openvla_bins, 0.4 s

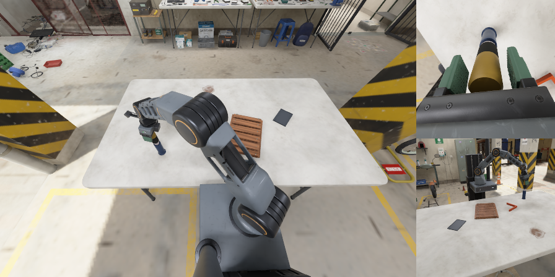R -292 -24 706, -24 51 83, 14 -82 55, 59. Base. Camera 773, 0 -55 -83

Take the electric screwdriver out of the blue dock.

128 128 130 128 128 128 161 128 128 128
